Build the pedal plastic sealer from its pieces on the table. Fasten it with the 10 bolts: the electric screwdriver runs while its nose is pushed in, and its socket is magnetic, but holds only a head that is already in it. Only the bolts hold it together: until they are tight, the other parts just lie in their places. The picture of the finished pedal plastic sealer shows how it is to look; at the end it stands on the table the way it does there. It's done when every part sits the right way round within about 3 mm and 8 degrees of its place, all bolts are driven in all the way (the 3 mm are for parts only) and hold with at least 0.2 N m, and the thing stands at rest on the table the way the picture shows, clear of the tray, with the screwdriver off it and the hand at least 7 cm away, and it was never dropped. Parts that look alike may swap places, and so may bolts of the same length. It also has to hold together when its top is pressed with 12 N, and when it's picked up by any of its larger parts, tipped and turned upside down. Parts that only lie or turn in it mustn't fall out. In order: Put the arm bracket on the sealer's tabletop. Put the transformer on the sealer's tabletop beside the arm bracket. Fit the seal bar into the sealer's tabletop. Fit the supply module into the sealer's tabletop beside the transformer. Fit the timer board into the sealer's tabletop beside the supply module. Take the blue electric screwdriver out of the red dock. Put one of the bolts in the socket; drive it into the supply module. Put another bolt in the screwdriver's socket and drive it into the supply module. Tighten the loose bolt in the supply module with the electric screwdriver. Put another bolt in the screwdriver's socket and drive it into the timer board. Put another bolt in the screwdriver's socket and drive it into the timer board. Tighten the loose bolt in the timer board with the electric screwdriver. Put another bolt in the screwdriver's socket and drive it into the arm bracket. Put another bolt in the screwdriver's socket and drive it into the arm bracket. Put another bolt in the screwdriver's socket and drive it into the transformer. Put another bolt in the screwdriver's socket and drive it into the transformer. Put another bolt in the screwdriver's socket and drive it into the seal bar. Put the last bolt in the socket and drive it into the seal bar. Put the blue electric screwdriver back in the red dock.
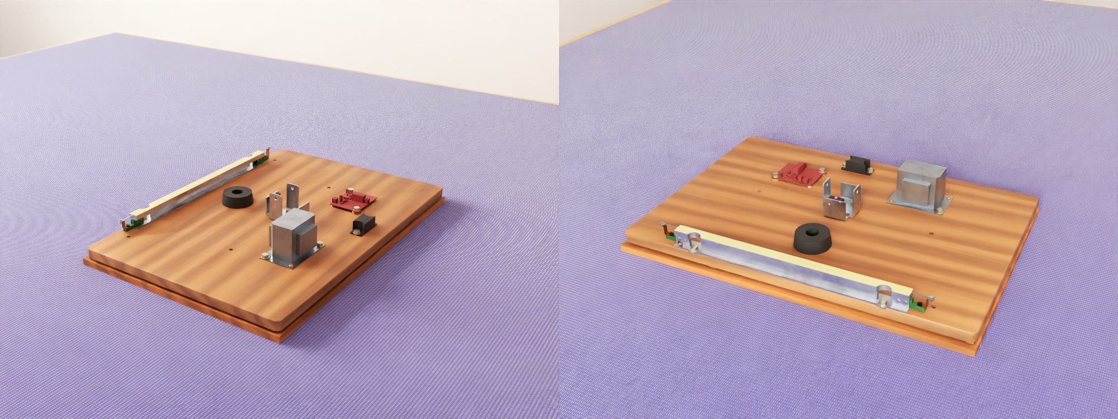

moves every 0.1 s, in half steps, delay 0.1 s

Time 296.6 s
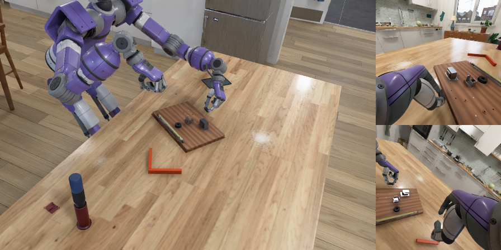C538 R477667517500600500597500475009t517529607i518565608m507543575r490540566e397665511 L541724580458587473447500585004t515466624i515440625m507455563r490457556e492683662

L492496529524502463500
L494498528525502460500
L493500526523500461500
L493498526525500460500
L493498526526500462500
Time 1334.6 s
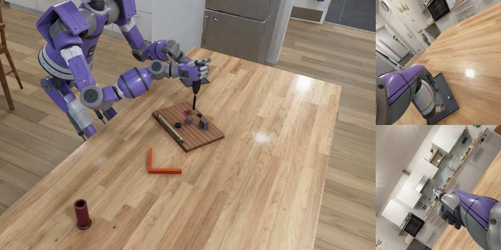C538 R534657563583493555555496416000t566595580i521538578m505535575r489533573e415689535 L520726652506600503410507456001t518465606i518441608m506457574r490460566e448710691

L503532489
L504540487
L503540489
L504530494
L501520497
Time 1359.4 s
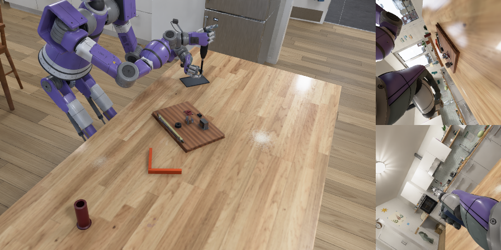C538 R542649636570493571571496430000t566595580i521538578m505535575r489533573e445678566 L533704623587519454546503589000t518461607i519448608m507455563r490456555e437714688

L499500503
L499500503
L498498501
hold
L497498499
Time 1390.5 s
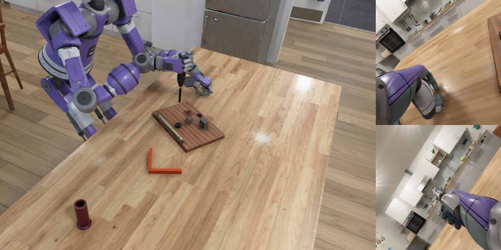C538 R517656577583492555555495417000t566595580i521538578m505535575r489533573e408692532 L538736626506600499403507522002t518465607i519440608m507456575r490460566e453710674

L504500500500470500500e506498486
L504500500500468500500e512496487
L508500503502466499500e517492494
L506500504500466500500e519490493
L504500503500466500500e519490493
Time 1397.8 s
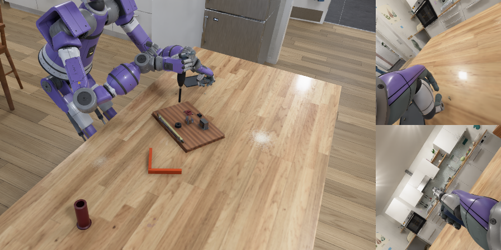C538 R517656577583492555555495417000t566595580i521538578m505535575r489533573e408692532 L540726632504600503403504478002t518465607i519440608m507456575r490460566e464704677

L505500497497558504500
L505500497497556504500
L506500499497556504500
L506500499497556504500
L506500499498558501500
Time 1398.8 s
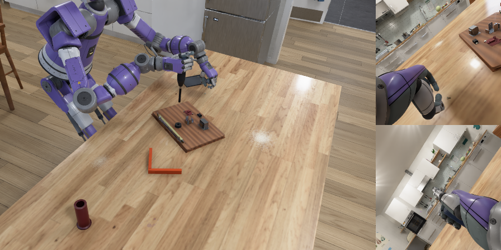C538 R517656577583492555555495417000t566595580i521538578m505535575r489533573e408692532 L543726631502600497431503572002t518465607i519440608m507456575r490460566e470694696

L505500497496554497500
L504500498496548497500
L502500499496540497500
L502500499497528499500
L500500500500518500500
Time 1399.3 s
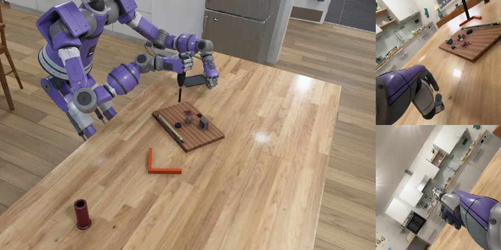C538 R517656577583492555555495417000t566595580i521538578m505535575r489533573e408692532 L544726630502600494464507593002t518465607i519440608m507456575r490460566e474690695

L500498500500508500500
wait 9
L500500500
hold
hold
hold
L500500500
hold
hold
hold
hold
hold
hold
L498502501
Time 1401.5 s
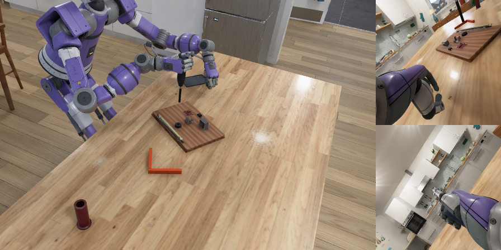C538 R517656577583492555555495417000t566595580i521538578m505535575r489533573e408692532 L544726630502600494467507594002t518465607i519440608m507456575r490460566e475689694

L493512499500494500500
L488524499500490500500
L485536497500486500500
L484540495500484500500
L487536496500488500500
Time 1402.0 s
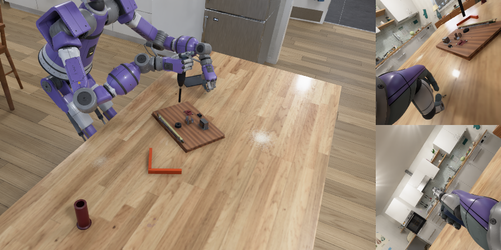C538 R517656577583492555555495417000t566595580i521538578m505535575r489533573e408692532 L541733630502600494459506591002t518465607i519440608m507456575r490460566e471693696

L492526497
L497516499
L500508500
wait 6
Lt499501500
Lt500497500i500503500
Lt500496500i500505500
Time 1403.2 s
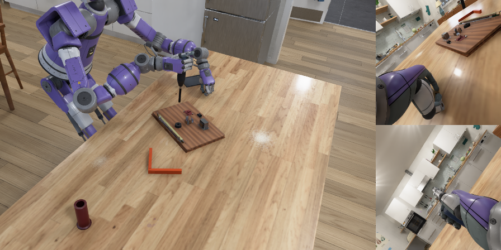C538 R517656577583492555555495417000t566595580i521538578m505535575r489533573e408692532 L540737629503600494457506590001t518465606i519441608m507456575r490460566e469695696

Li500505500
Li501505500
L500502500t500499500i501505500
Lt500497500
L500504500t500497500
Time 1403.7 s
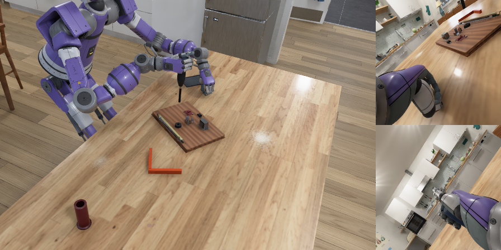C538 R517656577583492555555495417000t566595580i521538578m505535575r489533573e408692532 L540737629503600494457507590000t518461606i519448608m507456575r490460566e469695695

Lt500499499i500502499m500500499
Lt500497497i500504497m500500497r500500498
Lr500500497
Lm500500497
Li501504498m500500497r500500497
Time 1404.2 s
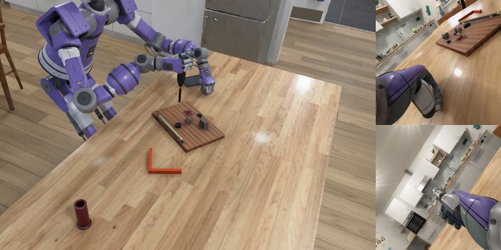C538 R517656577583492555555495417000t566595580i521538578m505535575r489533573e408692532 L540737629503600494457507590000t518461606i519448607m507456572r490460563e469695695

Lm500500497r500500497
Lm500500497
Lm500500497r500500497
L498504501m500500497
Lm500500497r500499497
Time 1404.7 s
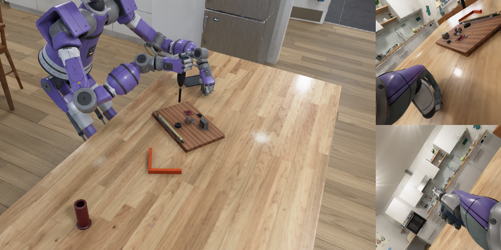C538 R517656577583492555555495417000t566595580i521538578m505535575r489533573e408692532 L540737629503600494456507590000t518461606i520448607m507456567r490460559e469695695

Lm500500497
Lr500499498
Lm500499498r500499499
hold
Lr500499499
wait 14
L498500501
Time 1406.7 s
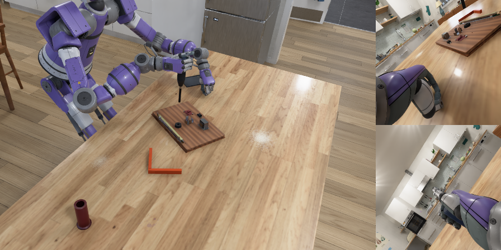C538 R517656577583492555555495417000t566595580i521538578m505535575r489533573e408692532 L540737629503600494456507590000t518461606i520448607m507455563r490457556e469695695

L500492500
L500482500501502497500
L500468500499506494500
L499458503500512491500
L497448504500520487500
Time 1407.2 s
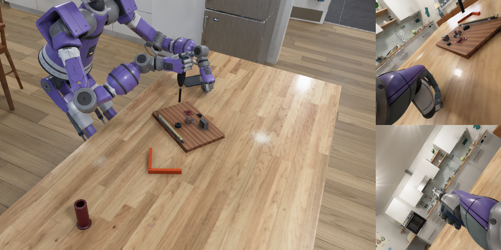C538 R517656577583492555555495417000t566595580i521538578m505535575r489533573e408692532 L540731629506600494461508592000t518461606i520448608m507455563r490457556e470693697

L498442505501526484500
L499440507499530480500
L497438508500534478500
L494440510499536476500
L494440510499536476500
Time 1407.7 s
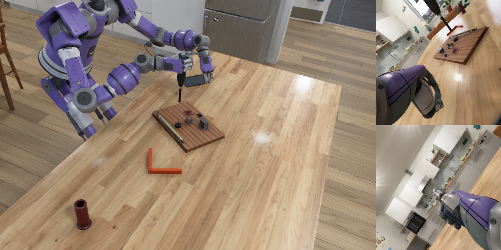C538 R517656577583492555555495417000t566595580i521538578m505535575r489533573e408692532 L540716631523597490489513599000t518461606i520448608m507455563r490457556e472688702

R501498502 L491442509499534476500
R505496509 L491442509501534475500
R508494520500498500500 L488444508501534475500
R514490536500496500500 L487444509501534475500
R519486546499496503500 L487446509500532473500
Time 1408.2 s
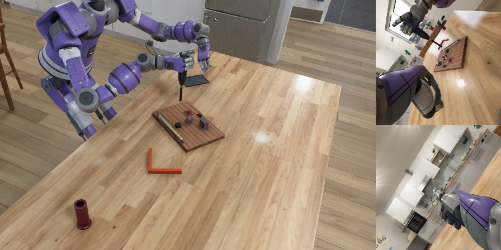C538 R519655581582492556556495417000t566595580i521538578m505535575r489533573e411693535 L538701633539590480523511597000t518461606i520448608m507455563r490457556e473683707

R524482560499494503500e546492528 L487446509500532473500
R527480567498494501500 L483448506500534473500
R529480570498492501500e553490538 L483450506500532473500
R530480572498492501500e553488538 L482454505500532473500t501496499
R530482572499492503500e552486541 L480452506500532473500
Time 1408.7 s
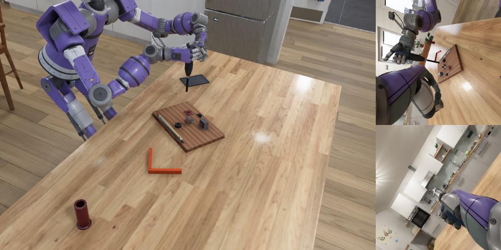C538 R526651598579492561561495421000t566595580i521538578m505535575r489533573e424691545 L534687634553578466551502586000t518461606i520448608m507455563r490457556e473679711

R530484572501494502500e548486545 L480452508499532471500t501496498
R530488572500494500500 L478454509501532470500
R529490575498492501500e541488549 L478456509501532470500
R528494573498492501500e537486546 L474458507502532472500
R528496573498494501500 L474458507502530472500
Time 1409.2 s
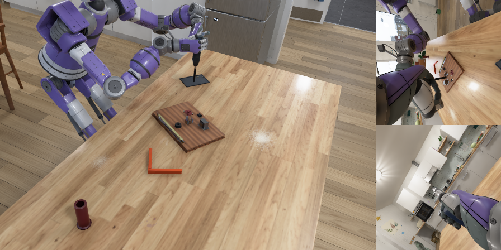C538 R534648617574492566566495425000t566595580i521538578m505535575r489533573e435688557 L529674635559563450572485568000t518461606i520448608m507455563r490457556e473676715

R530498572498494501500e534482550 L474458507501530470500
R530498572499492503500e536472540 L472458507499532471500
R527498562499494503500e536464526 L469458505501534470500
R521500550498496501500e531464516 L467460506501532470500
R513500534498496501500e520470508 L468464507501530470500
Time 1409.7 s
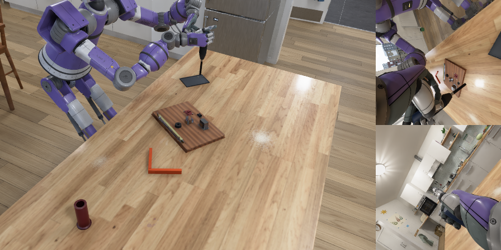C538 R541648634571492570570495429000t566595580i521538578m505535575r489533573e444682567 L521663636558547433582464545000t518461606i520448608m507455563r490457556e473673717

R506498521e513478503 L471466508500528473500
L474470507502526477500
L478476505501522479500
L483484502502516486500
L487490502500510491500
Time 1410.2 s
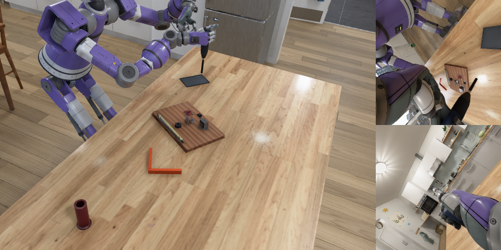C538 R542648637570492571571495430000t566595580i521538578m505535575r489533573e445679568 L515655638551537422580448528000t518461606i520448608m507455563r490457556e473671718

hold
hold
hold
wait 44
Li501505497
hold
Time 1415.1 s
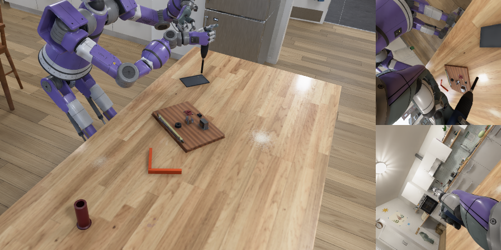C538 R542648637570492571571495430000t566595580i521538578m505535575r489533573e445679568 L514655638550536421580447527000t518461606i520448608m507455563r490457556e473671718

L498506501498500501500
L499514503495498503500
L499526503491498505500t500496498i500504497
L498534501489496505500
L497540499488494506500
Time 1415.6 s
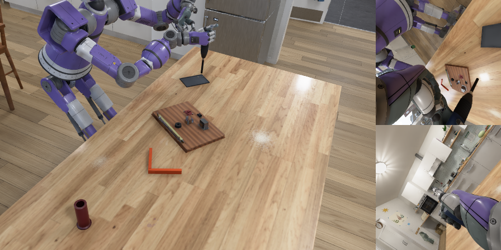C538 R542648637570492571571495430000t566595580i521538578m505535575r489533573e445679568 L514658638550534420581450530000t518461606i520449608m507455563r490457556e469675719

L498538501488494506500
L499538503488496506500
L499540503488494506500
L498544501487494509500
L499542498487494509500
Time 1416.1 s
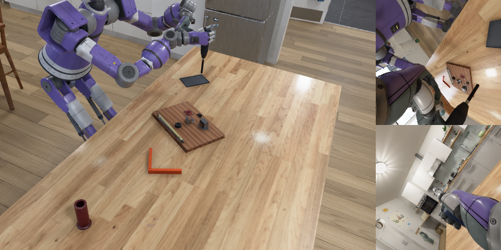C538 R542648637570492571571495430000t566595580i521538578m505535575r489533573e445679568 L514668638553528419582458539000t518461606i519448608m507455563r490457556e460686719

L499542498486494507500
L500542496486494507500
L500542491486494507500
L503540483486494507500
L502540474484494508500
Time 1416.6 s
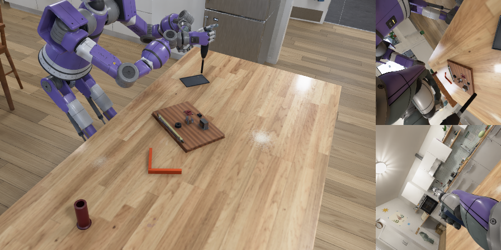C538 R542648637570492571571495430000t566595580i521538578m505535575r489533573e445679568 L514679637555521419582470548000t518461606i519448608m507455563r490457556e452695715

L505536466485494510500
L507532461485494510500
L507528456486494507500
L507526456486492507500
L507526456486494507500
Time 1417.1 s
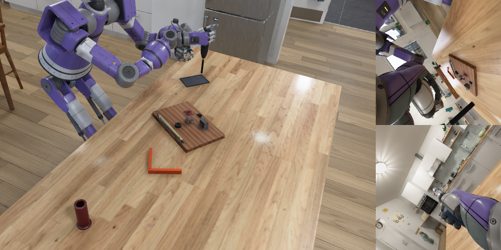C538 R542648637570492571571495430000t566595580i521538578m505535575r489533573e445679568 L515688627558514419582484555000t518461606i519448608m507455563r490457556e448703707

L507526456486494507500
L508524458488494506500
L508524458488494506500
L509522460489496505500
L509522461490496507500
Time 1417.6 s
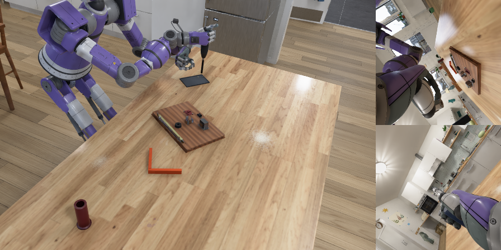C538 R542648637570492571571495430000t566595580i521538578m505535575r489533573e445679568 L518694616561508421579496561000t518461606i519448608m507455563r490457556e446709697

L513520464494496505500
L518516464495498503500
L522512464496498502500
L525512465
L526512464498498501500
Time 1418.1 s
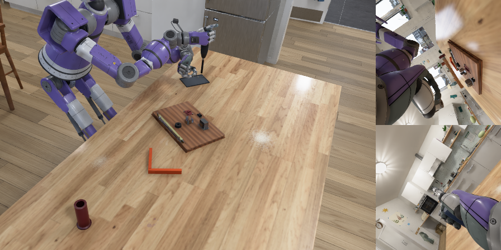C538 R542648637570492571571495430000t566595580i521538578m505535575r489533573e445679568 L522698607562507422578502563000t518461606i519448608m507455563r490457556e449710688

L527510466
L527508468500500500500
L521508476
L514506479
L507502487
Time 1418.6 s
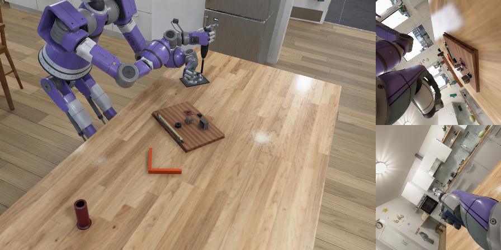C538 R542648637570492571571495430000t566595580i521538578m505535575r489533573e445679568 L528701599563506422578502563000t518461606i519448608m507455563r490457556e454709681

L503500496
hold
hold
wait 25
L497500504500498500500
L495502507500494500500
